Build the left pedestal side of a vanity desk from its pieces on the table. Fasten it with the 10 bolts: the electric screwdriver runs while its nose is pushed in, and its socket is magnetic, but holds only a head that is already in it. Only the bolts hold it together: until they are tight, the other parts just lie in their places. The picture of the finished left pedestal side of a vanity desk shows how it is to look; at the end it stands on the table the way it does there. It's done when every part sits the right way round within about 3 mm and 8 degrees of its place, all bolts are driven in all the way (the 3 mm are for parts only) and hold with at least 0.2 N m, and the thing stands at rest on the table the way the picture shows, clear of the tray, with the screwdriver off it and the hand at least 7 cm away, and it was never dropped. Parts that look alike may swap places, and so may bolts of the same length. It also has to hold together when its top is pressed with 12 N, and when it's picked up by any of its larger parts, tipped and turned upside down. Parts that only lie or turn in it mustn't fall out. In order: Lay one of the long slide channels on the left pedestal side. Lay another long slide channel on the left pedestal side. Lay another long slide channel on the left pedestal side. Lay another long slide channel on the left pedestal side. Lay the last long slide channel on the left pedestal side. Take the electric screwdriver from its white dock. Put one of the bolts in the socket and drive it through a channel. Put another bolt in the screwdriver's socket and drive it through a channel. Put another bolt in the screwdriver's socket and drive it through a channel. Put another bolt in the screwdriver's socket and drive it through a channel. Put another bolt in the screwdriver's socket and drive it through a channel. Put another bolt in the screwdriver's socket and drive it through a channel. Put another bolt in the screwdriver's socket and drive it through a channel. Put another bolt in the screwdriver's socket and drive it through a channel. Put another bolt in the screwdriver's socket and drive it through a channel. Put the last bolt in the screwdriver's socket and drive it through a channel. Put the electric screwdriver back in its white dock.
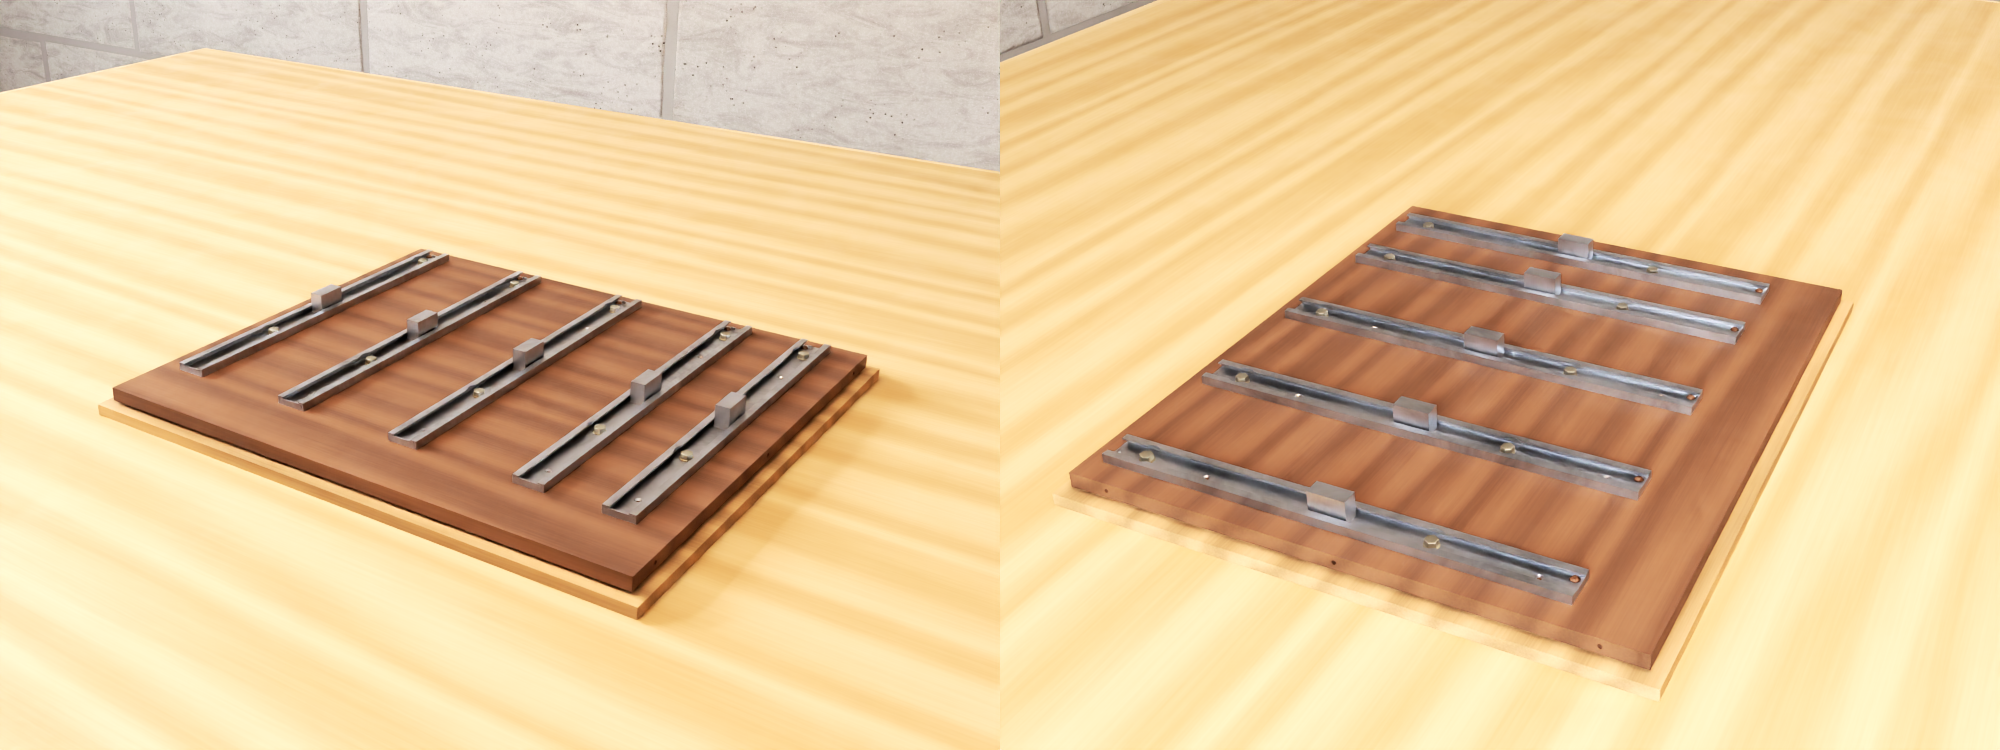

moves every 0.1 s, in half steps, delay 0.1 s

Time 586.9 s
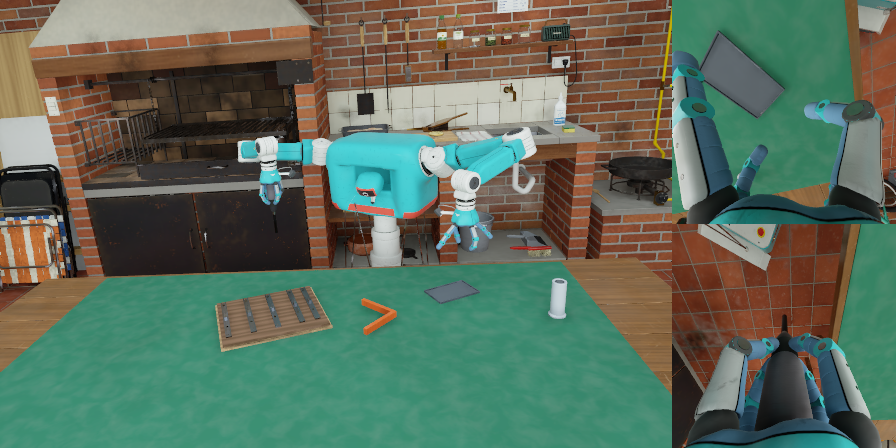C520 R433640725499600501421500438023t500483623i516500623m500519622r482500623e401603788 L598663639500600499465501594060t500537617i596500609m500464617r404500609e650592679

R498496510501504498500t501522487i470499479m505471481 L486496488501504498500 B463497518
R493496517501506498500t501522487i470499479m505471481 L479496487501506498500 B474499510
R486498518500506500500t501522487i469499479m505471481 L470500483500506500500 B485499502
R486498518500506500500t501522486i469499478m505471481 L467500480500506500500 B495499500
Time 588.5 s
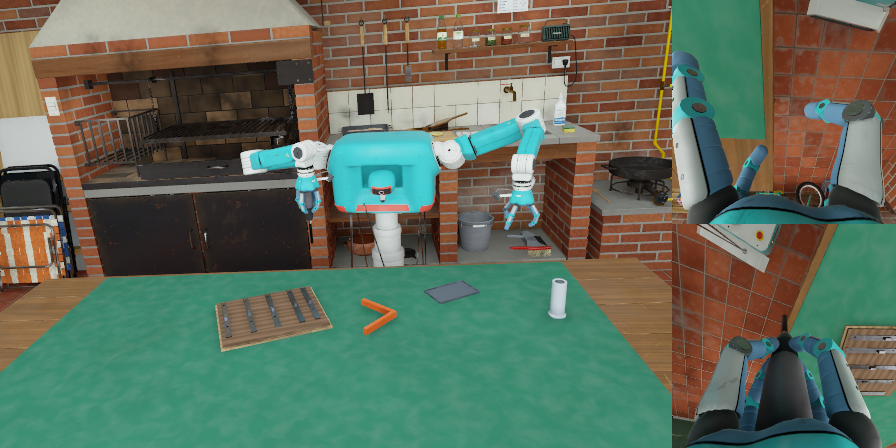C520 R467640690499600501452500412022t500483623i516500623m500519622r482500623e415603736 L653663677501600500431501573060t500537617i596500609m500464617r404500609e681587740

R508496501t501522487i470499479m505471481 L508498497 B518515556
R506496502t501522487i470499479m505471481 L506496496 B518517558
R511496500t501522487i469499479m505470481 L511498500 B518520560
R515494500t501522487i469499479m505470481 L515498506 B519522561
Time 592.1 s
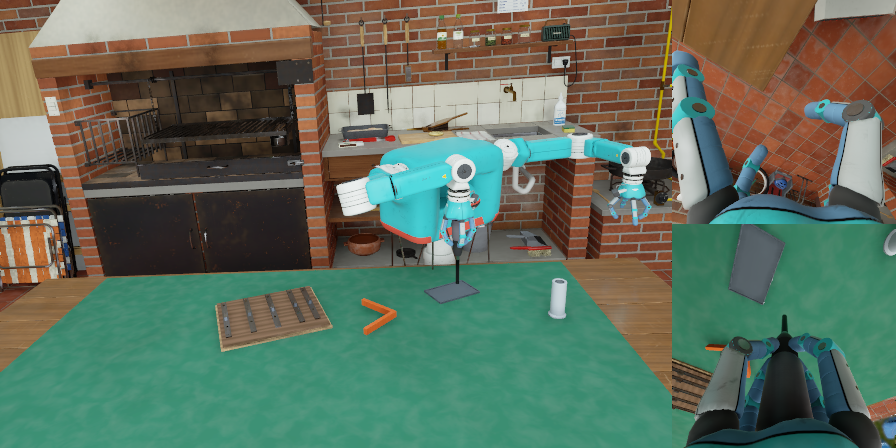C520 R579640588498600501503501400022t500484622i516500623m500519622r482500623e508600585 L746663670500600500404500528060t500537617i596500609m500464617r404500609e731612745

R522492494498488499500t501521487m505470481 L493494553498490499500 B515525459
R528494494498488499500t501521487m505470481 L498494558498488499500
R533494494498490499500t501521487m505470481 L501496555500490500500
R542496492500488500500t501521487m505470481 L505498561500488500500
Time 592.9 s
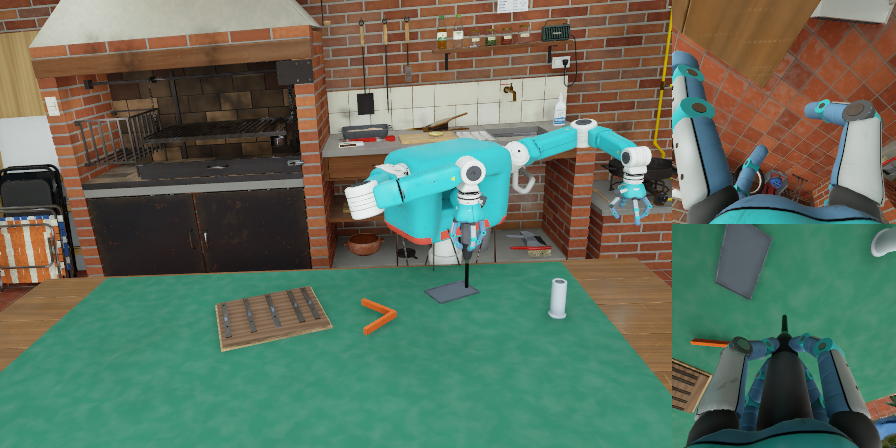C520 R584640582498600501509501400022t500484623i516500623m500519622r482500623e514602584 L747663674501600500403501523060t500537617i596500609m500464617r404500609e734600745

Rt501521487m505470481
R499494502t501521487m505470481
Rt501521487m505470480
R499496502t501521487m505470480r528501482 L499498502 B500500500
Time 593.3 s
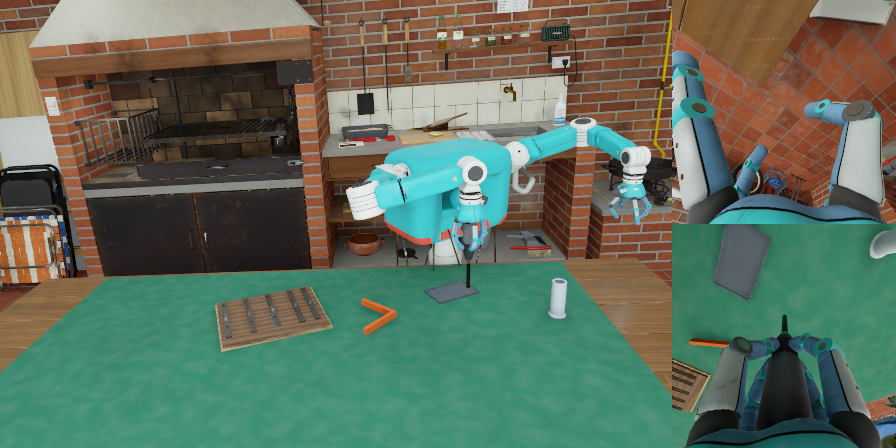C520 R585640582498600501509501400022t500484623i516500623m500519622r482500623e515602584 L747663675501600500402501522060t500537617i596500609m500464617r404500609e734599745

Rt501521487m505470481r528501482
Rt501521487m505470481r528501482
Rt501521487m505470481r528501482
Rt501521487m505470480r528501482
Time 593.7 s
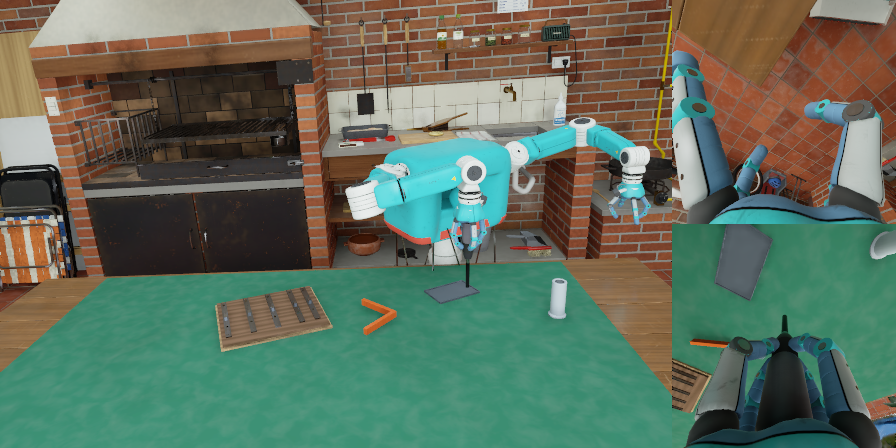C520 R585640583498600500509501400022t500484623i516500623m500519622r482500623e515602584 L747663675501600500402501522060t500537617i596500609m500464617r404500609e733599746

Rt501521487m505470480r528501482
Rt501521487m505470480r528501482
Rt501521487m505470481r528501482
Rt501521487m505470481r528501482 L500496500
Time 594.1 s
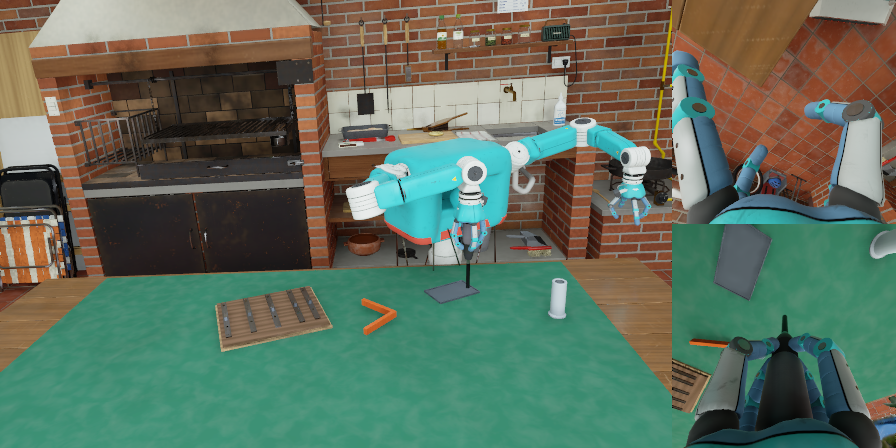C520 R585640582498600501509501400022t500484623i516500623m500519622r482500623e515602584 L747663675501600500402501522060t500537617i596500609m500464617r404500609e734599745

Rt501521487m505470480r528501482
Rt501521487m505470480r528501482
Rt501521487m505470480r528501482
Rt501521487m505470481r528501482
Rt501521487m505470481r528501482
Rt501521487m505470480r528501482
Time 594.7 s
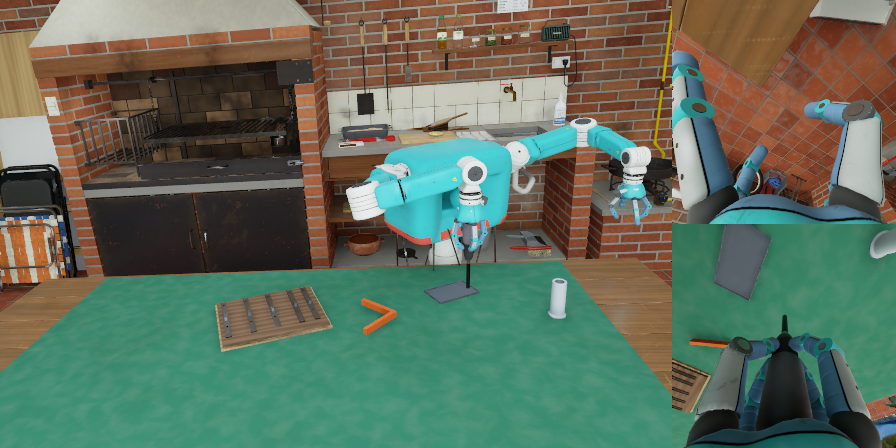C520 R585640582498600501509501400022t500484623i516500623m500519622r482500623e515602584 L747663674501600500402501522060t500537617i596500609m500464617r404500609e734599745

Rt501521487m505470480r528501482
Rt501521487m505470480r529501482
Rt501521487m505470480r529501482
Rt501521487i469500479m505470481r529501482
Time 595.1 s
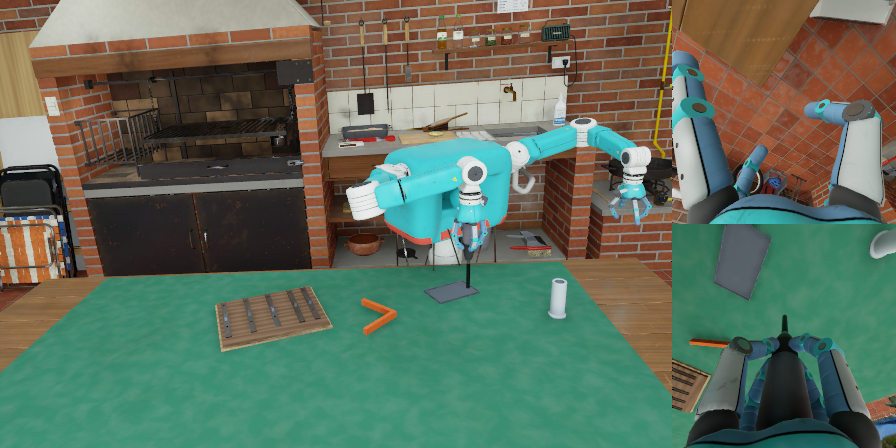C520 R585640582498600501509501400022t500484623i516500623m500519622r482500623e515602584 L747663675501600500402501522060t500537617i596500609m500464617r404500609e734599745

Rt501521487m505470481r529501482
Rt501521488m505470481r529501482
Rt501521487m505470480r529501482
Rt501521487m505470480r529501482
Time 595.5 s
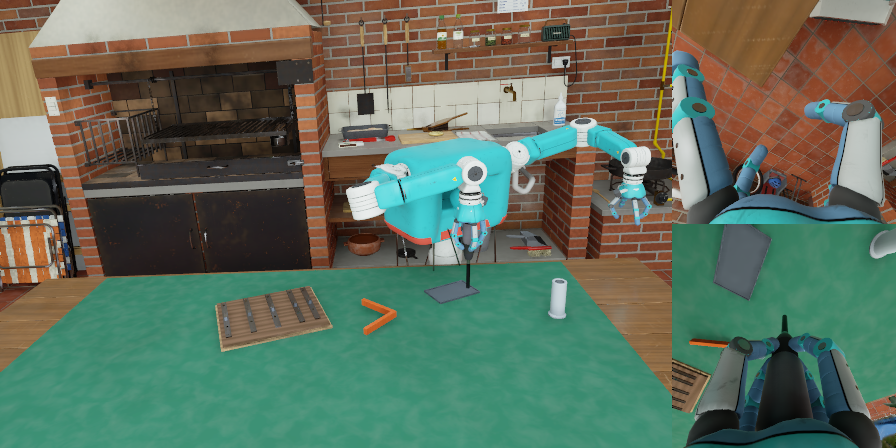C520 R585640582498600501509501400022t500484623i516500623m500519622r482500623e515602584 L747663675501600500402501522060t500537617i596500609m500464617r404500609e734599745

Rt501521487m505470481r529501482
Rt501521488m505470481r529501482
Rt501521488m505470481r529501482
Rt501521488m505470481r529501482
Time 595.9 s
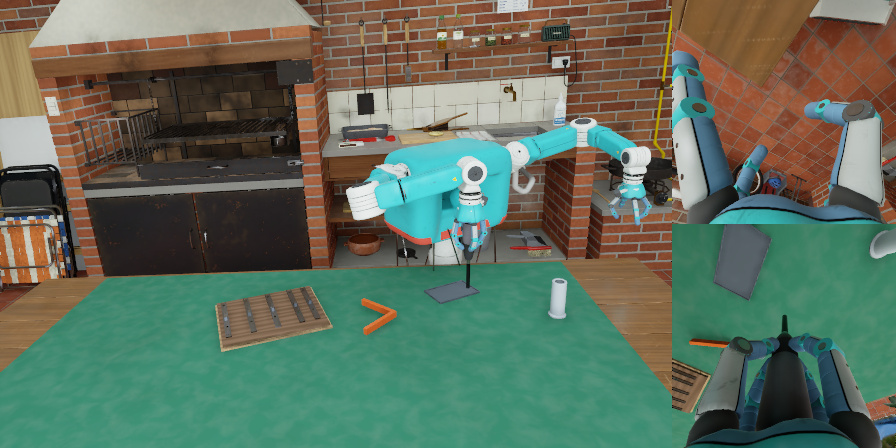C520 R585640582498600501509501400022t500484623i516500623m500519622r482500623e515602584 L747663675501600500402501522060t500537617i596500609m500464617r404500609e734599745

Rt501521487m505470481r529501482
R501494503t501521487m505470481r529501482
R517490501t501521487m505470481r529501482e517490496
R538486496t501521487m505470481r529501482e537478494
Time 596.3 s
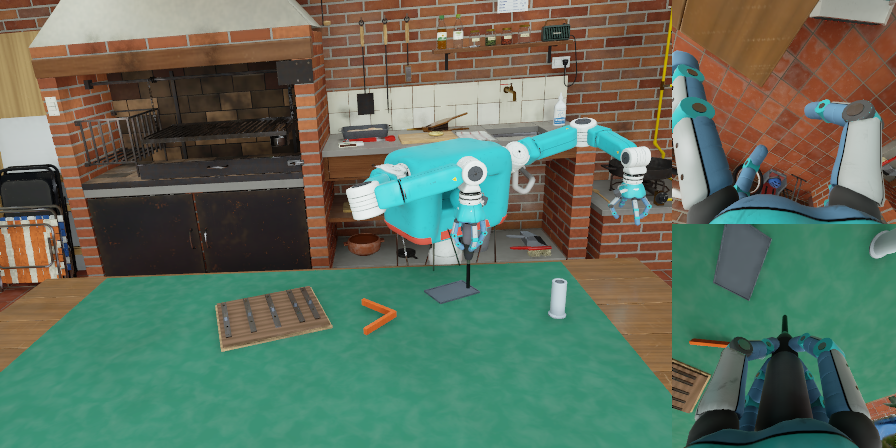C520 R585640582498600501509501400022t500484623i516500623m500519622r482500623e515602584 L747663675501600500402501522060t500537617i596500609m500464617r404500609e734599745

R565480495t501521487m505470481r529501482
R585476494t501521488m505470481r529501482
R595468490t501521487m505470481r529501482e596476494
R594470487500500500500t501521488m505470481r529501482e592462504
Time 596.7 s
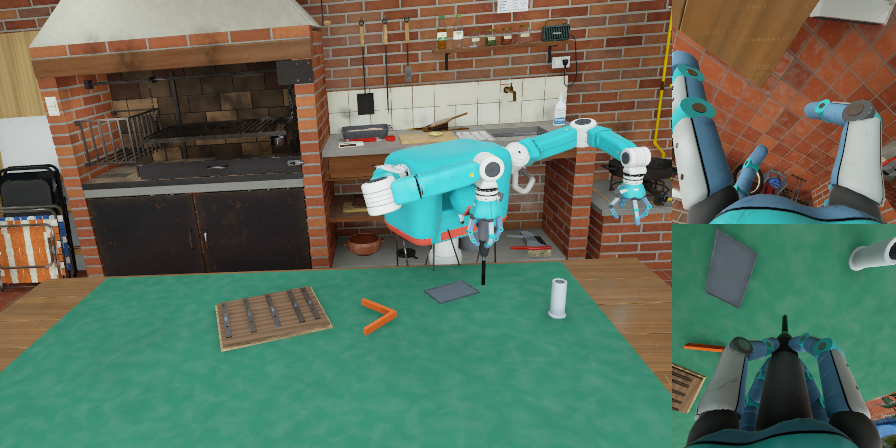C520 R598637581498600501509501400022t500484623i516500623m500519622r482500623e528599581 L747663674501600500402501522060t500537617i596500609m500464617r404500609e734599745

R594468487t501521488m505470481r529501482
R596470488t501521488m505470481r529501482
R596474488501500498500t501521487m505470481r529501482
R593472489t501521487m505470481r529501482
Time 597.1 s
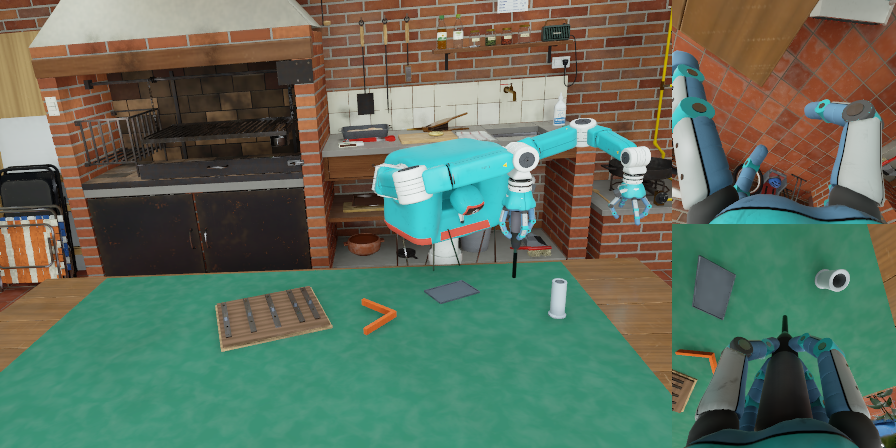C520 R619632577498600501509502400022t500484623i516500623m500519622r482500623e549593583 L747663675501600500402501522060t500537617i596500609m500464617r404500609e734599745

R584478492t501521487m505470481r529501482
R576486495t501521487m505470481r529501482
R562494496t501521488m505470481r529501482
R551500497t501521488m505470481r529501482
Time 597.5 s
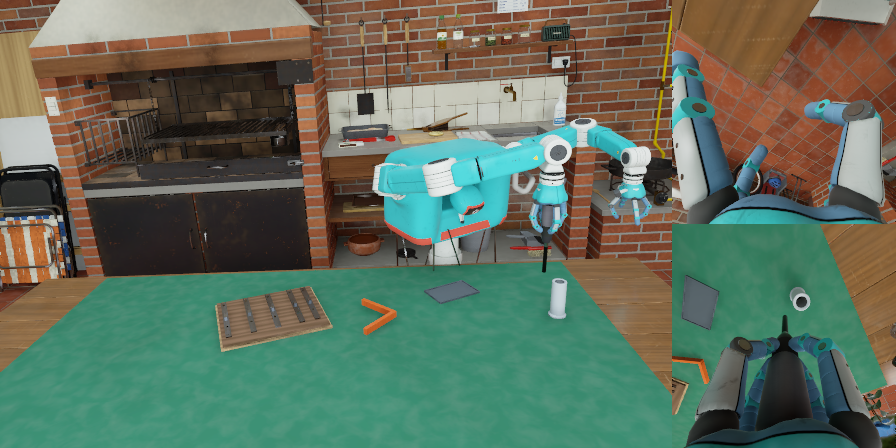C520 R638628575498600502509502400022t500484623i516500623m500519622r482500623e570591590 L747663675501600500402501522060t500537617i596500609m500464617r404500609e734599745

R535500499t501521488m505470481r529501482
R523500501t501521487m505470481r529501482
Rt501521487m505470481r529501482
R504496502t501521487m505470481r529501482
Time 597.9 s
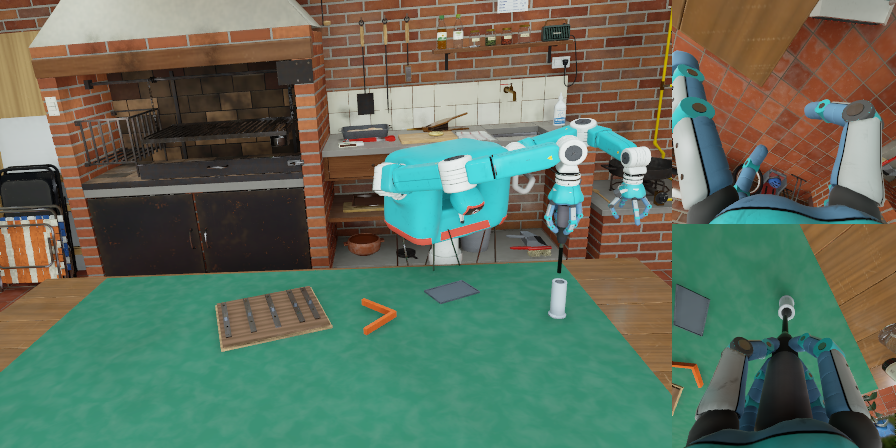C520 R647630575499600502509502400022t500484623i516500623m500519622r482500623e580592596 L747663675501600500402501522060t500537617i596500609m500464617r404500609e734599745

R499494502t501521487m505470481r529501482
Rt501521487m505470481r529501482
Rt501520487m505470481r529502482
Rt501520487i469501478m505470481r529502482
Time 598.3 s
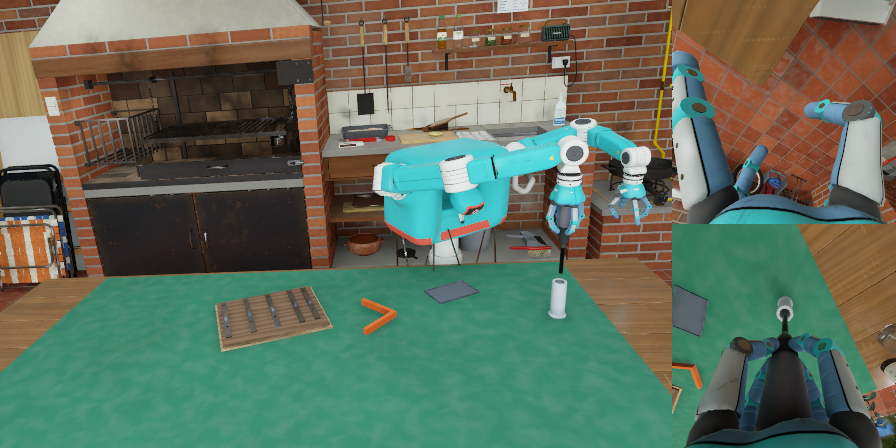C520 R647630574499600502509502400022t500484623i516500623m500519622r482500623e580592596 L747663675501600500402501522060t500537617i596500609m500464617r404500609e734599745

Rt501520488m505470481r529502482
Rt501520488m505470481r529502482
Rt501520488i469501479m505470481r529502482
Rt501520488i469501479m505470481r529502482
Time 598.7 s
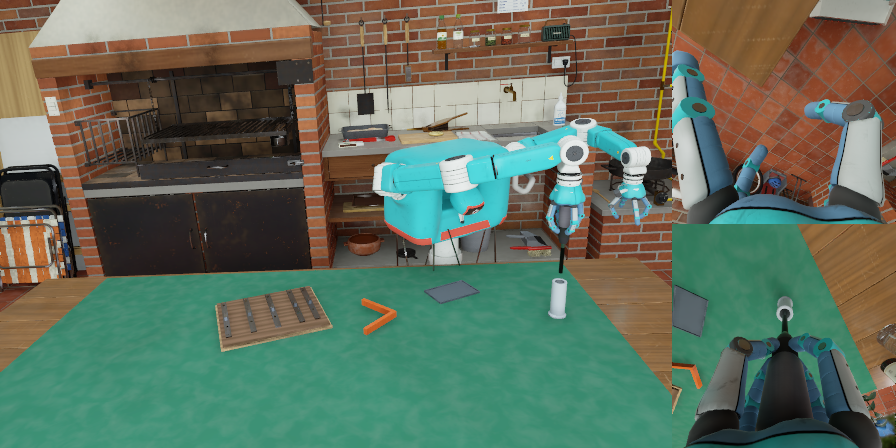C520 R647630574499600502509502400022t500484623i516500623m500519622r482500623e580592596 L747663675501600500402501522060t500537617i596500609m500464617r404500609e734599745

Rt501520488i469501479m505470481r529502482
Rt501520488m504470481r529502482
Rt501520488m504470481r529502482
Rt501520488m504470481r529502482
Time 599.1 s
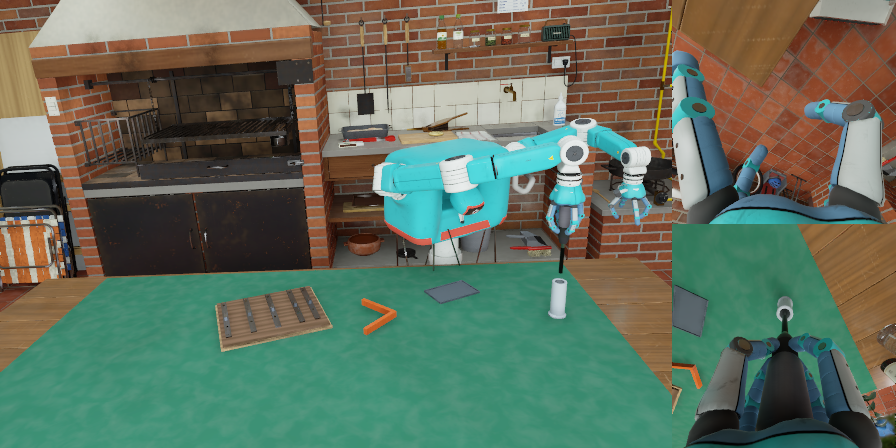C520 R647630574499600502509502400022t500484623i516500623m500519622r482500623e580592596 L747663675501600500402501522060t500537617i596500609m500464617r404500609e734599745

Rt501520488m504470481r529502482
Rt501520488m504470481r529502482
Rt501520488i469501479m504470481r529502482
Rt501520488i469501479m504470481r529502482
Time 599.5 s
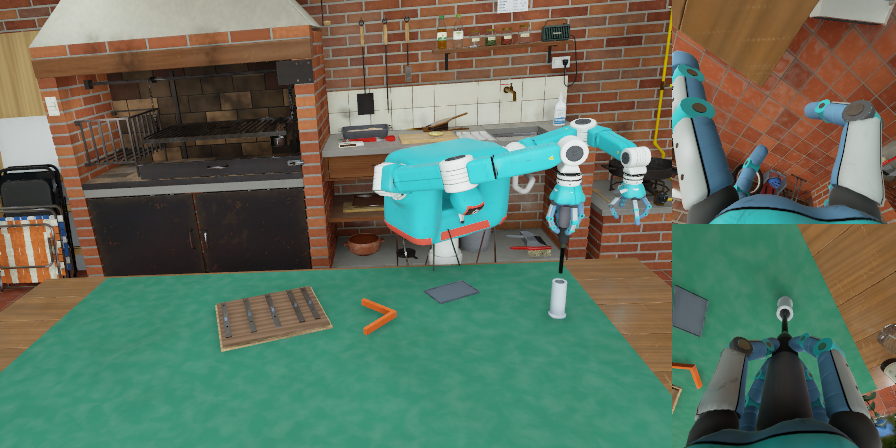C520 R647630574499600502509502400022t500484623i516500623m500519622r482500623e580592596 L747663675501600500402501522060t500537617i596500609m500464617r404500609e734599745

Rt501520488i469501479m504470481r529502482
Rt501520488i469501479m504470481r529502482
Rt501520488i469501479m504470481r529502482
Rt501520488i469501479m504470481r529502482
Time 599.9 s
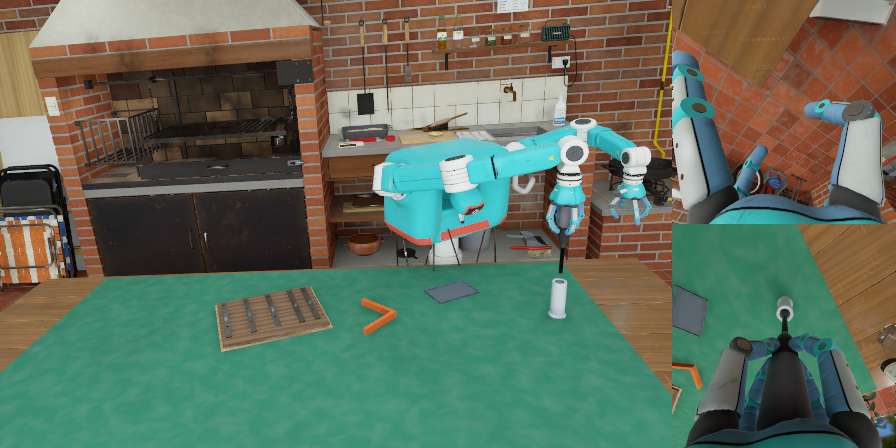C520 R647630574499600502509502400022t500484623i516500623m500519622r482500623e580592596 L747663675501600500402501522060t500537617i596500609m500464617r404500609e734599745

Rt501520488i469501479m504470481r529502482
Rt501520488i469501479m504470481r529502482
Rt501520488i469501479m504470481r529502482
Rt501520488i469501479m504470481r529502482
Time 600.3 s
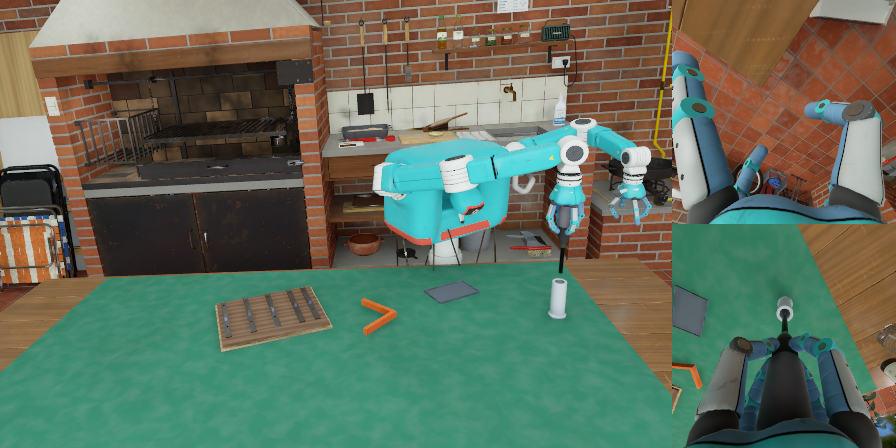C520 R647630574499600502509502400022t500484623i516500623m500519622r482500623e580592596 L747663675501600500402501522060t500537617i596500609m500464617r404500609e734599745

Rt501520488i469501479m504470481r529502482
Rt501520488i469501479m504470481r529502482
Rt501520488i469501479m504470481r529502482
Rt501520488i469501479m504470481r529502482
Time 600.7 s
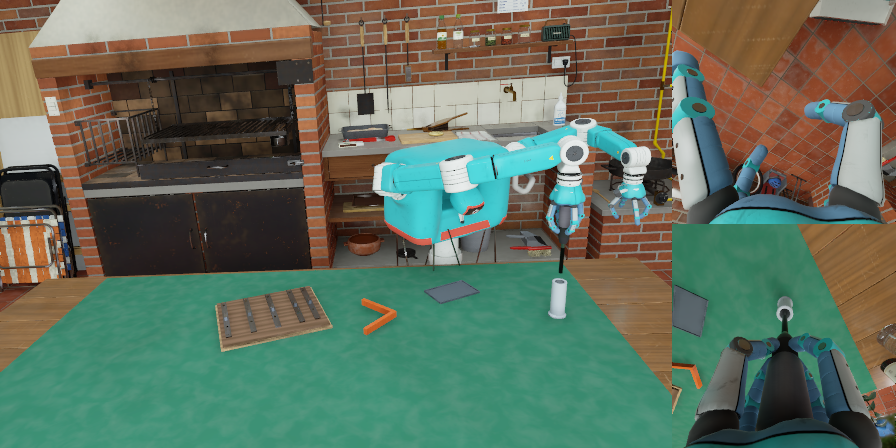C520 R647630574499600502509502400022t500484623i516500623m500519622r482500623e580592596 L747663675501600500402501522060t500537617i596500609m500464617r404500609e734599745

Rt501520488i469501479m504470481r529502482
R499498502t501520488i469501479m504470481r529502482
R497508501t501520488i469501479m504470481r529502482
R497520501t501520488i469501479m504470481r529502482
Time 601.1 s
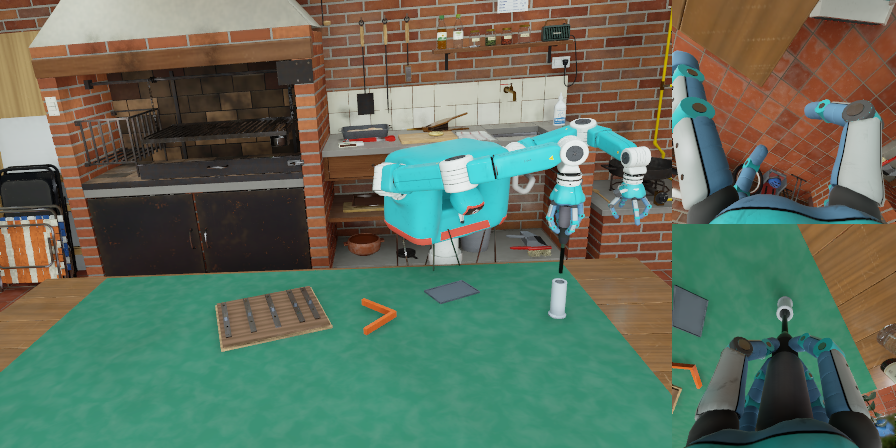C520 R647630574499600502509502400022t500484623i516500623m500519622r482500623e580592596 L747663675501600500402501522060t500537617i596500609m500464617r404500609e734599745

R496532500t501520488i469501479m504470481r529502482e489514489
R495542502502500501500t501520488i469501479m504470481r529502482
R496548500t501520488i469501479m504470481r529502482
R498556499t501520488i469501479m504470481r529502482
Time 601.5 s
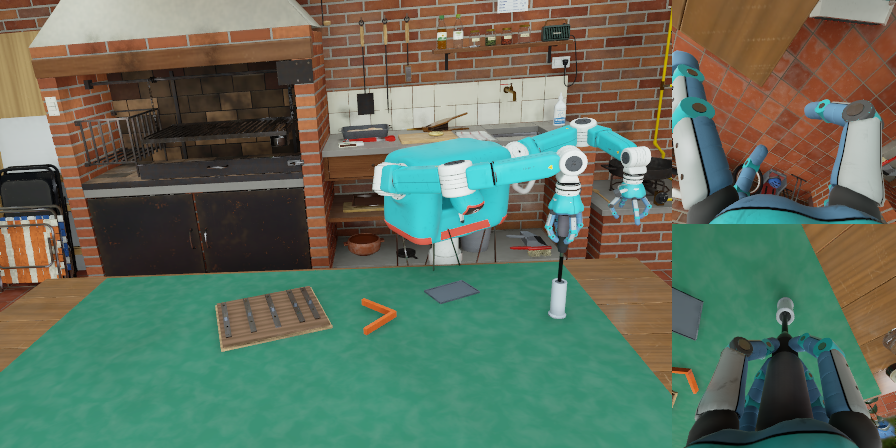C520 R647637574499600502509502400022t500484623i516500623m500519622r482500623e579595594 L747663675501600500402501522060t500537617i596500609m500464617r404500609e734599745

R498554499t501520488i469501478m504470480r529502481
R497550501t501520488i469501478m504470480r529502481
R498546499t501520488i469501479m504470481r529502482
R502538501t501520488i469501479m504470481r529502482
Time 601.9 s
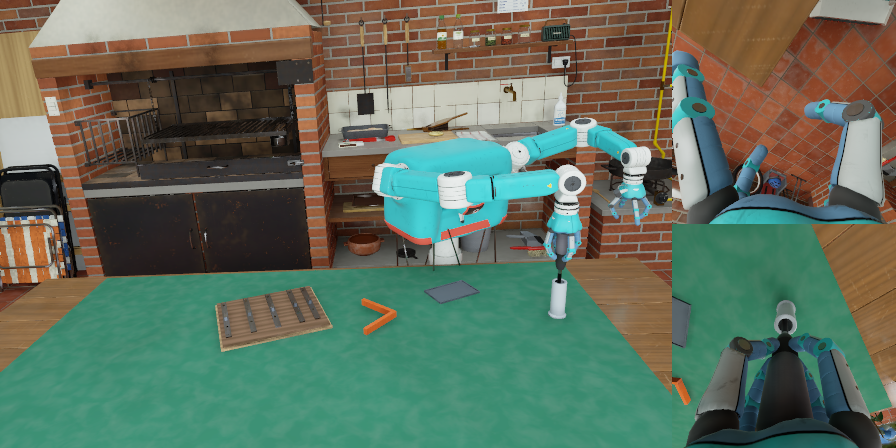C520 R646650574498600502509503400022t500484623i516500623m500519622r482500623e577603592 L747663675501600500402500522060t500537617i596500609m500464617r404500609e734599745

R502524501t501520488i469501478m504470480r529502481
R499514502t501520488i469501478m504470480r529502481
Rt501520488i469501478m504470480r529502481
Rt501520488i469501478m504470480r529503481
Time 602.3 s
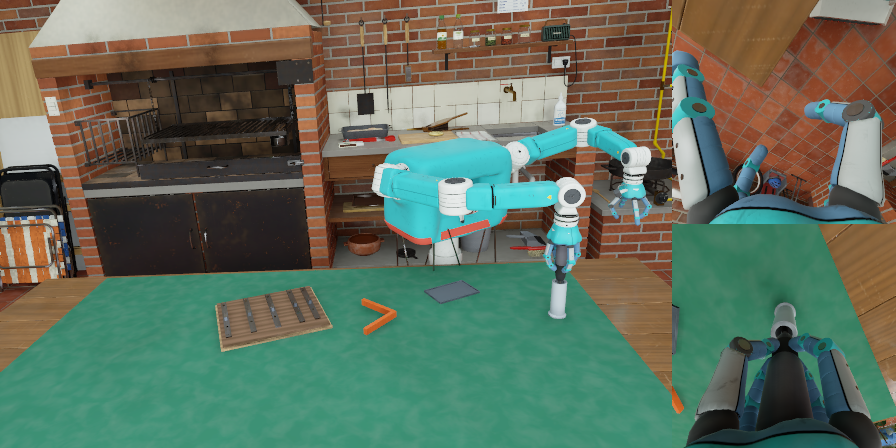C520 R647658574498600502509503400022t500484623i516500623m500519622r482500623e577607592 L747663675501600500402500522060t500537617i596500609m500464617r404500609e734599745

Rt501520488i469501478m504470480r529503481
Rt501520488i469502478m504470480r529503481
Rt501520488i469502478m504470480r529503481
Rt501520488i469502478m504470480r529503481
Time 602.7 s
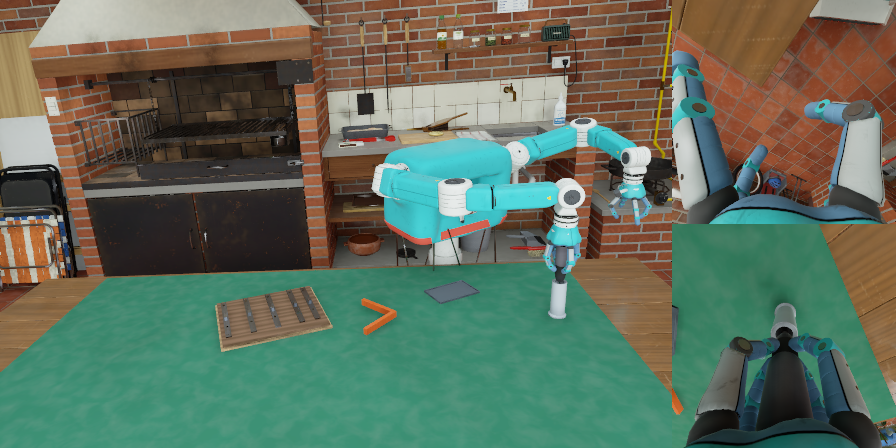C520 R647658574499600502510503400022t500484623i516500623m500519622r482500623e577607591 L747663675501600500402501522060t500537617i596500609m500464617r404500609e734599745

R499496502t501520488i469502478m504470480r529503481
R501498503t501520488i469502478m504470480r529503481
R502502505t501520488i469502478m504470480r529503481
R500504504t501520488i469502478m504470480r529503481
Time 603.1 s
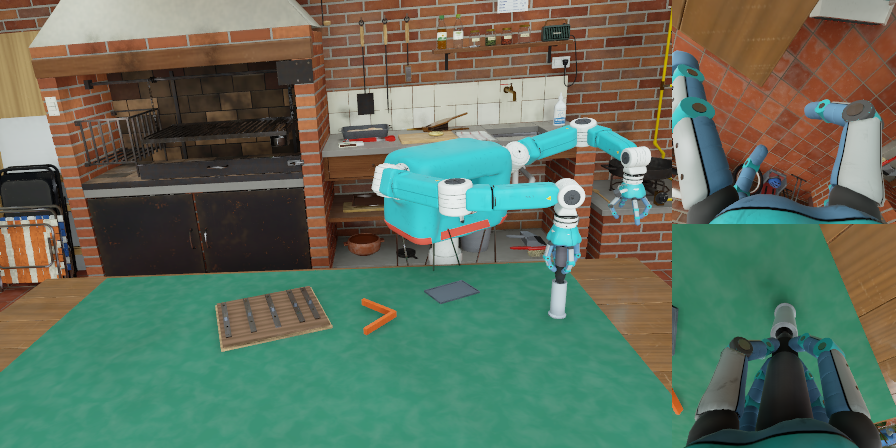C520 R647658574499600502509503400022t500484623i516500623m500519622r482500623e577607592 L747663675501600500402501522060t500537617i596500609m500464617r404500609e734599745

R499506502t501520488i469502478m504470480r529503481
R498504499t501520488i469502478m504470480r529503481
R497504501t501520488i469502478m504470480r529503481e500498500
R497506501t501520488i469502478m504470480r529503481
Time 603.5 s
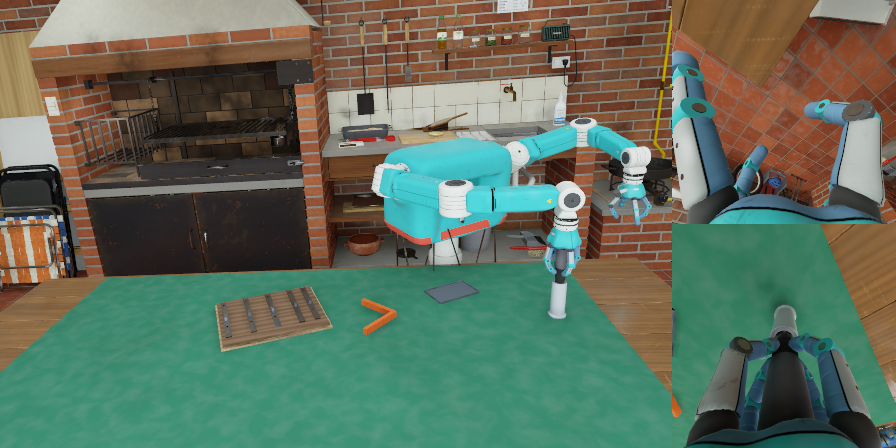C520 R647660574498600503510503401022t500484623i516500623m500519622r482500623e578608592 L747663675501600500402501522060t500537617i596500609m500464617r404500609e734599745

R500508500t501520488i470502479m504470480r529503481
R498508499t501520488i470502479m504470480r529503481
R498492499t501520488i470502479m504470480r529503481 L500496500
Rt501520488i470502480m504470480r529503482
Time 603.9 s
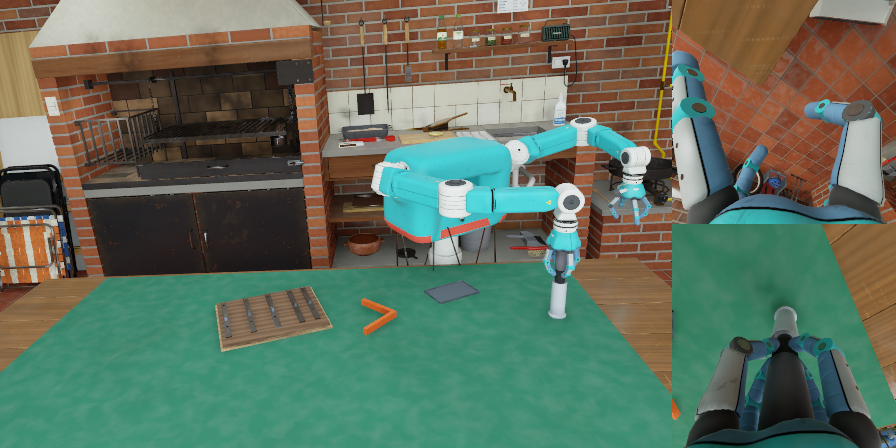C520 R647661575499600503510503401022t500484623i516500622m500519622r482500623e577608592 L747663675501600500402501522060t500537617i596500609m500464617r404500609e734598745

Rt501520488i470502479m504469480r529503481
Rt501520488i470502479m504469480r529503481
Rt501520488i470502479m504469480r529503481
Rt501520488i470502480m504469480r529503482
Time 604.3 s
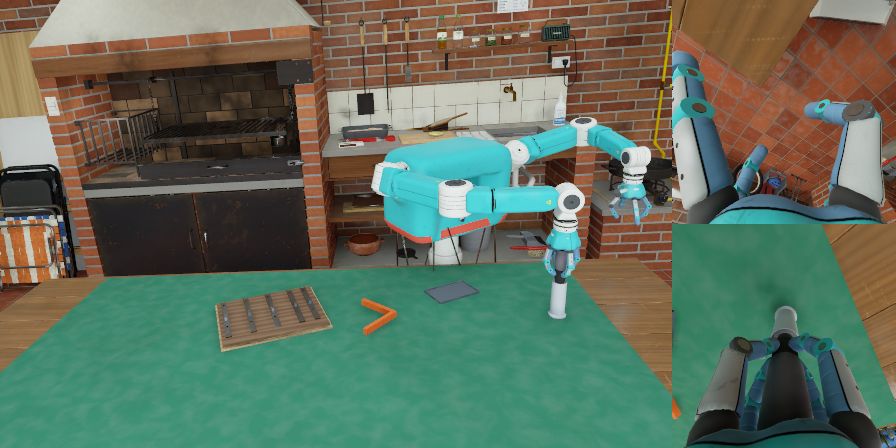C520 R647661575499600503510503400022t500484623i516500623m500519622r482500623e577608592 L747663675501600500402501522060t500537617i596500609m500464617r404500609e734598745

Rt501520488i470502480m504469480r529503482
Rt501520489i470502480m504469480r529503482
Rt501520488i470502479m504469479r529503481
R499496497t501511494i482501490m502481490r517502491
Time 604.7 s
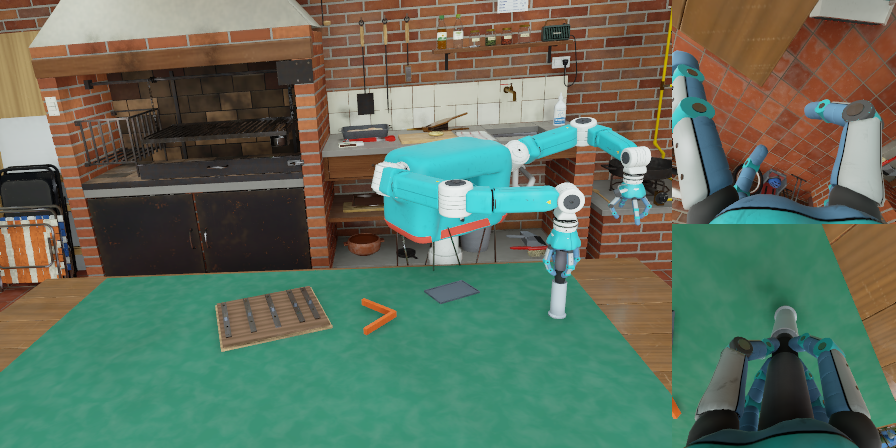C520 R647661575499600503510503400022t500484623i516500623m500519622r482500623e577608592 L747663675501600500402501522060t500537617i596500609m500464617r404500609e734598745

Rt500501499i498500499m500498499r502500499
R500496500t500499500i501500500m500501500r499500500
Rt500498500i502500500m500503500r498500500
R499492502t500497500i503500500m500503500r497500500
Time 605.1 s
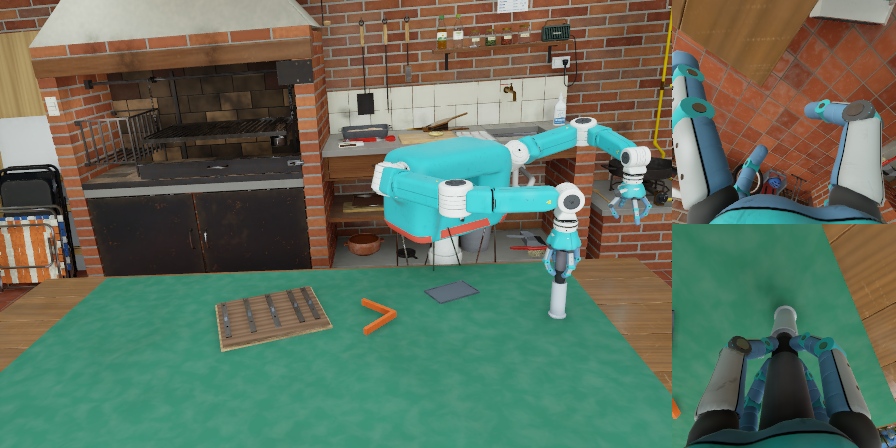C520 R647661574499600503510503400025t500482623i518500623m500520623r480500623e577608592 L747663675501600500402501522060t500537617i596500609m500464617r404500609e734598745

R497486501498500499500t500493500i508500500m500507500r494500500
R499472502496500498500t500483499i517500499m500515500r485500499
R501460503t500478500i522500500m500522500r479500500
R501448503498500499500t500496500i505500500m500505500r496500500
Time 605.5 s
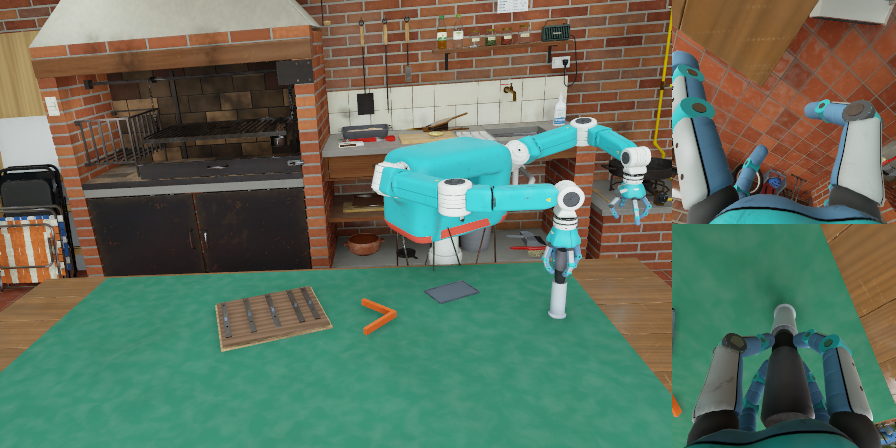C520 R647658574499600501509501400040t500474623i525500623m500527623r474500623e577607591 L747663675501600500402501522060t500537617i596500609m500464617r404500609e734598745

R498436504t500496500i506500500m500507500r494500500
R497430503t500491500i510500500m500511500r490500500
R497432501t500486500i514500500r486500500
R500440500
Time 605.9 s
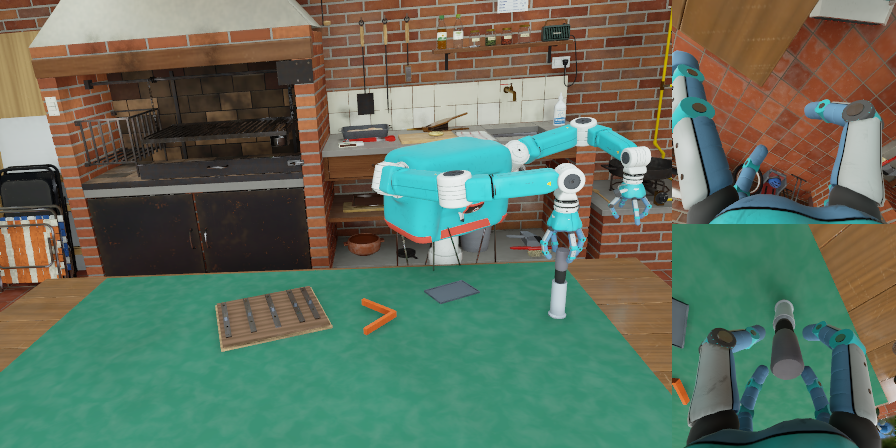C520 R647646574499600500509500400064t500462623i537500623m500539623r462500623e577600592 L747663675501600500402501522060t500537617i596500609m500464617r404500609e734598745

R501454503
R499472502
R499486502
hold
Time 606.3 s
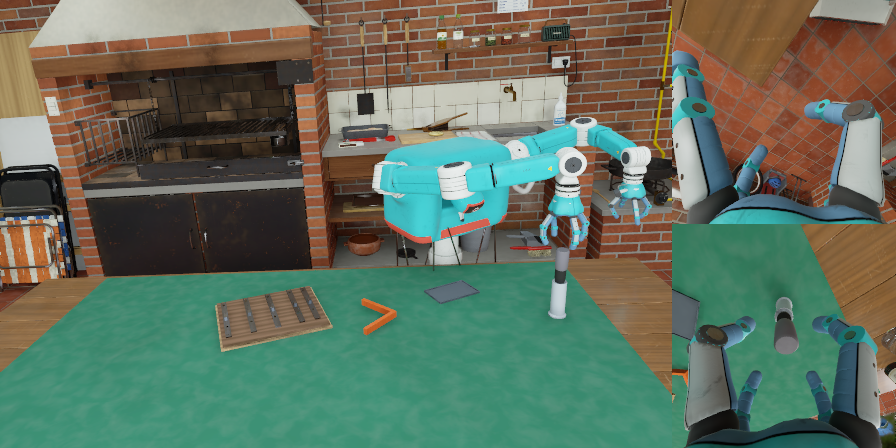C520 R647637574499600500509500400084t500452623i548500623m500548623r452500623e578596593 L747663675501600500402501522060t500537617i596500609m500464617r404500609e734598745

R499496502
hold
hold
hold
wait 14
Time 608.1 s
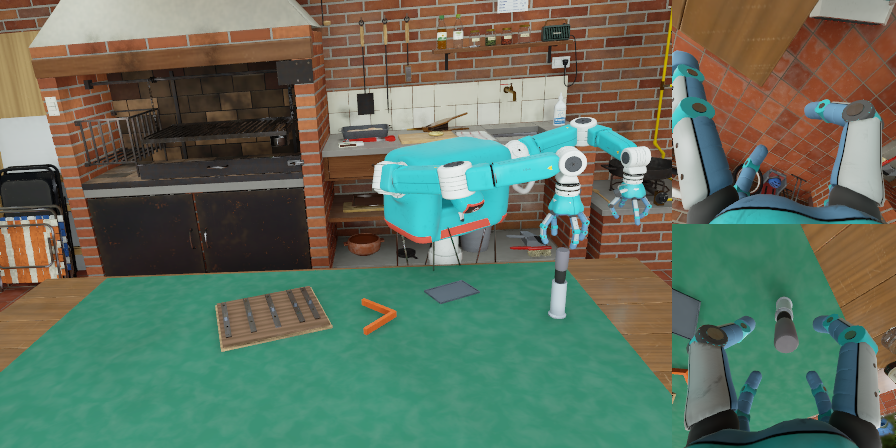C520 R647637574499600500509501400084t500452623i548500623m500549623r451500623e578595594 L747663675501600500402501522060t500537617i596500609m500464617r404500609e734598745

hold
hold
hold
hold
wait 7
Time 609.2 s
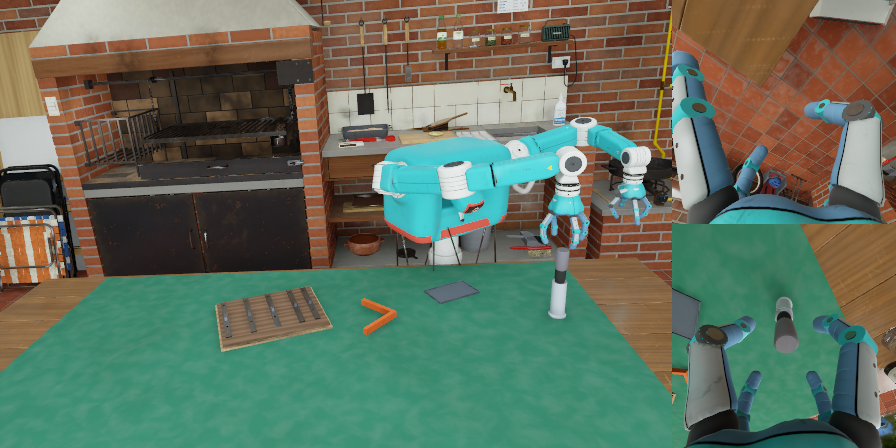C520 R647637574499600500509501400084t500452623i548500623m500549623r451500623e578595594 L747663675501600500402501522060t500537617i596500609m500464617r404500609e734598745

hold
hold
hold
hold
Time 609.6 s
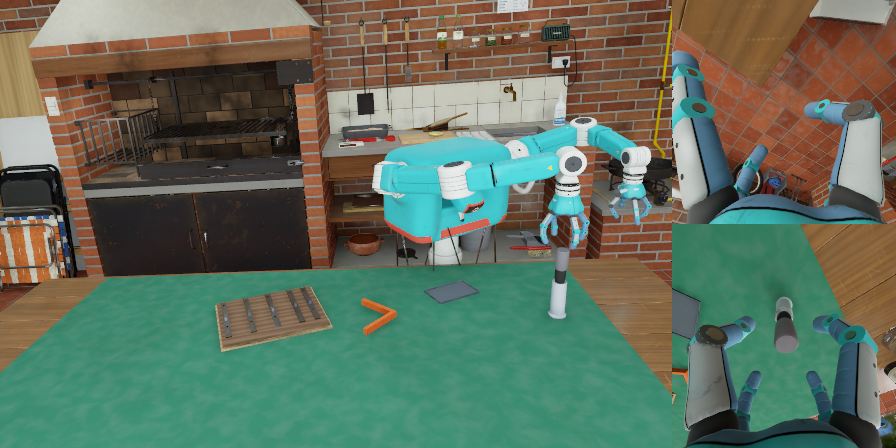C520 R647637574499600500509501400084t500452623i548500623m500549623r451500623e578595594 L747663675501600500402501522060t500537617i596500609m500464617r404500609e734598745

hold
hold
hold
hold
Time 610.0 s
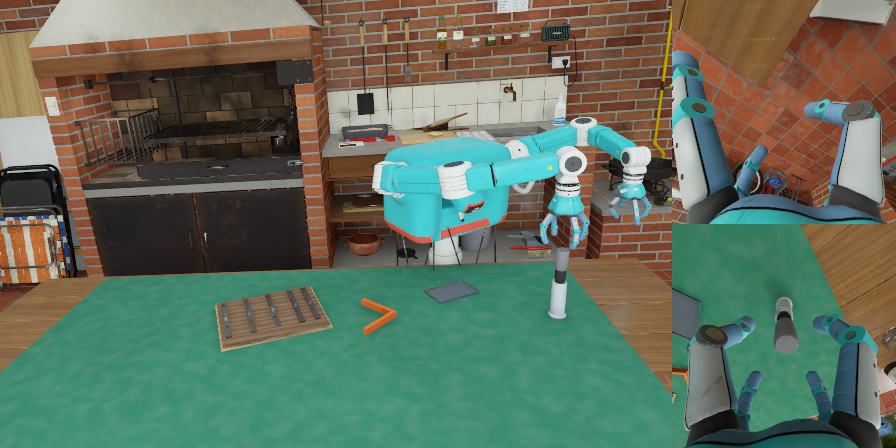C520 R647637574499600500509501400084t500452623i548500623m500549623r451500623e578595594 L747663675501600500402501522060t500537617i596500609m500464617r404500609e734598745

hold
hold
hold
hold
